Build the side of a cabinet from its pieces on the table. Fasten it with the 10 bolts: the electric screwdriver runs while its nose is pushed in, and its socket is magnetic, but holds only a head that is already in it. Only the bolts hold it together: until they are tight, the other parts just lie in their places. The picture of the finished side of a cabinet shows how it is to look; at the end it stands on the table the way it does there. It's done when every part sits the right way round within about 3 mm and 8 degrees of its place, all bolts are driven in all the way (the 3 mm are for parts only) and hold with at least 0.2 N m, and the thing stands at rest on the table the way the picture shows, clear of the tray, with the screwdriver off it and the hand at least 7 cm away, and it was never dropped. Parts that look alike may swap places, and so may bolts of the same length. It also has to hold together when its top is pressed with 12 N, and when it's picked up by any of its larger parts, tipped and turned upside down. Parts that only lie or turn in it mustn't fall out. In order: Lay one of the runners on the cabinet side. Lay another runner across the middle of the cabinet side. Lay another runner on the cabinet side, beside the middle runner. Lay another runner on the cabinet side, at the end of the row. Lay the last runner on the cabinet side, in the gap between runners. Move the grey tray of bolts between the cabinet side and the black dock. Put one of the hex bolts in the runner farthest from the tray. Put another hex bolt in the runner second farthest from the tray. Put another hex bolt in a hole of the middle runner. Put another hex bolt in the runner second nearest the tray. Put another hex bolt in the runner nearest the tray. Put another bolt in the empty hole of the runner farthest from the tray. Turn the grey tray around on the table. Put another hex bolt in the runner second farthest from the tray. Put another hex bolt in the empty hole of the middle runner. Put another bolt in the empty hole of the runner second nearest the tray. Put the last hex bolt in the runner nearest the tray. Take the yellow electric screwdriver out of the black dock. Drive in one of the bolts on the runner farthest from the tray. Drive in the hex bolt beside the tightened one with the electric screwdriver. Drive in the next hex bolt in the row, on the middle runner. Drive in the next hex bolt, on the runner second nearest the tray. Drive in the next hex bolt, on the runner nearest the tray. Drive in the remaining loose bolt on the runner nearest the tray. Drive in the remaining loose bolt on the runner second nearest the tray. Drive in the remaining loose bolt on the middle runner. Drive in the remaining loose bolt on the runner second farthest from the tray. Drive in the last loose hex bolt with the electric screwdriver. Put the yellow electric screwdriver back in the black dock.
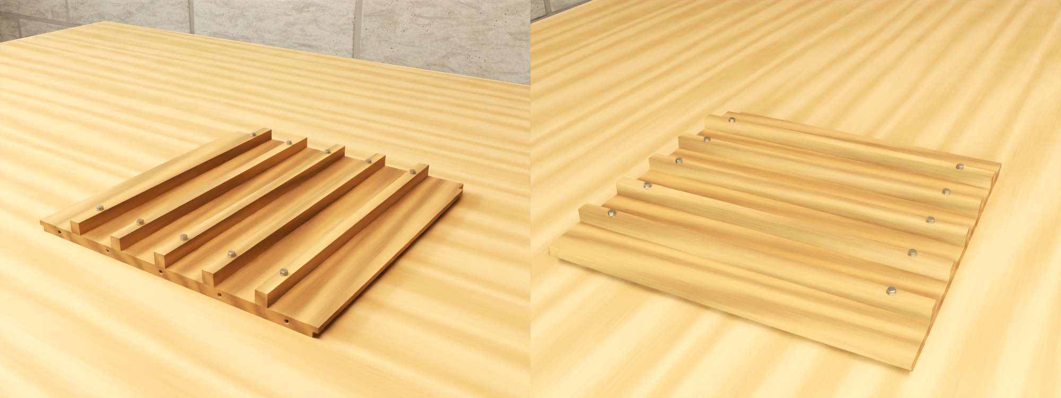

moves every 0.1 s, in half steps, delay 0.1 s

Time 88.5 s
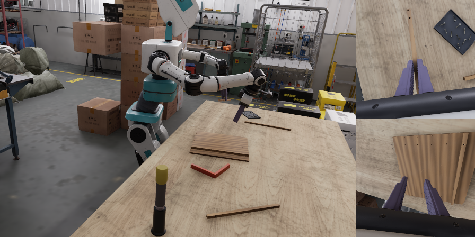C520 R587625616481590539458529414040e526576581 L593639750523595521591486460010e552577806

R522486567527516516500 L507464461463496500500
R521486569529516517500 L507464461463496500500
R521484569529516517500 L507466459463496500500
R522482567527516516500 L507470459463496500500
R524482567527516516500 L507470459463498500500
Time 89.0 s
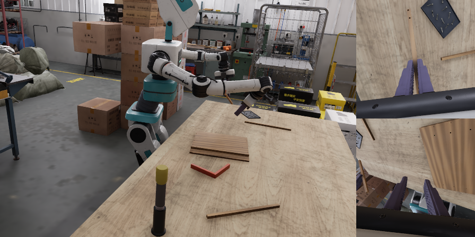C520 R593621635475572565440541431040e535580590 L595629739524596488592474470010e546577813

R525484569529516517500 L505470460463498500500
R527484570529516517500 L505468460464496498500
R527484572527516516500 L506468458464496498500
R525482571527514516500 L507466459463498500500
R525482569529516517500 L509464461463498500500
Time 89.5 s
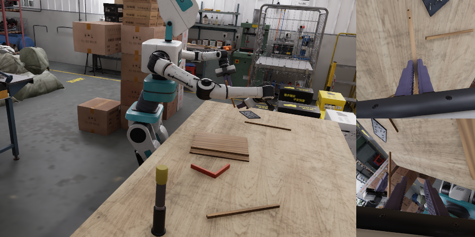C520 R599617652475550583426545450040e541585599 L597622729526588460592465482010e540579818

R526482566529516517500 L509464463463496500500
R524482563527516516500 L507462463463496500500
R524486563525516516500 L507460463463498500500
R520490564524514514500 L505458462462498497500
R514494563518510510500 L505460462464496498500e486510507
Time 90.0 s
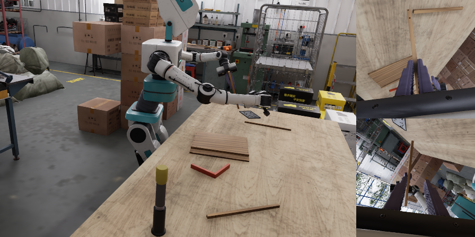C520 R606612673483521596412541476040e542593607 L599610717527567431592461499010e536582821

R506498565511506507500 L504462464465496500500
R499502566507504504500 L505468470469498499500
R494504562 L505476479478498499500
R494502554 L504482484485498501500
R494504544 L502492492492500500500
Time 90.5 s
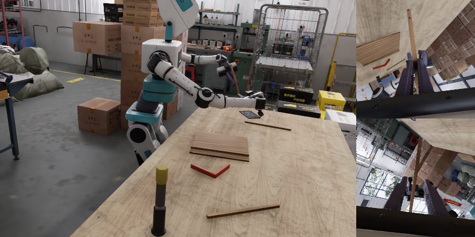C520 R607611691488510599409537485040e541600612 L600601708530543415592462513010e533586822

R497504530 L500498498
L500500500
R500500502
hold
hold
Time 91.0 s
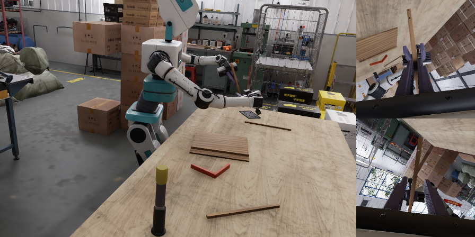C520 R607612697488510599409537485040e541601614 L600600707530540414592463515010e533587822

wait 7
R500500502
R498500508
R499500514
R497502520
R497502524
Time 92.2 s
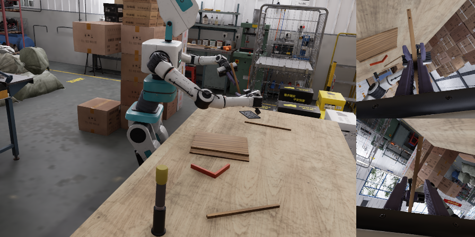C520 R606612699488510599409537485040e541602614 L600600707530540414592463515010e533587822

R498502526
R499502524
R499502520
R499502514
hold
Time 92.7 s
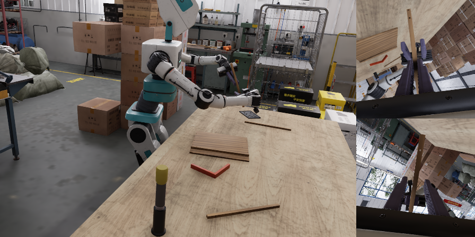C520 R606612706488510599409538485040e542602617 L600600707530540414592463515010e533587822

R500500502
R500500500500500500460
hold
hold
hold
hold
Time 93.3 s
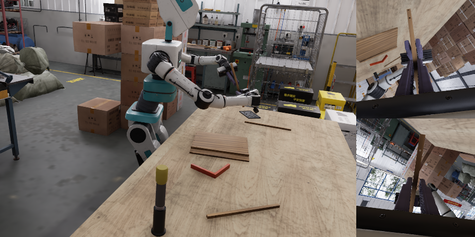C520 R606613706488510599409538485010e542603617 L600600707530540414592463514010e533587822

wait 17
L502500500500500500526
hold
hold
hold
hold
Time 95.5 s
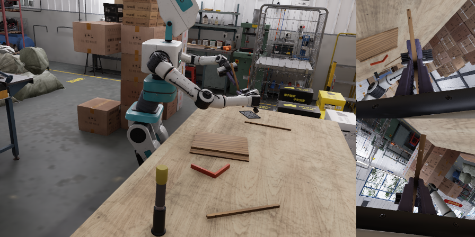C520 R606613706488510599408537485010e542603617 L600600707530540413592463514010e533587822

L498500500
hold
L496496509
L490490524
R500498490 L484482543
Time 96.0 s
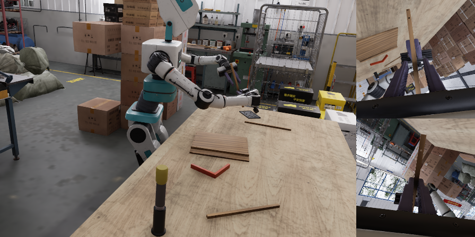C520 R606613706488510599409537485010e542603617 L600600708530540414592463514036e532587822

R501498476 L478478559502500500540
R502498457497498497500 L475482566508502502540
R498502444491496494500 L472494567516502504540
R492510437486492491500 L472508567521504505540
R484518435480488489500 L472522567527506506540
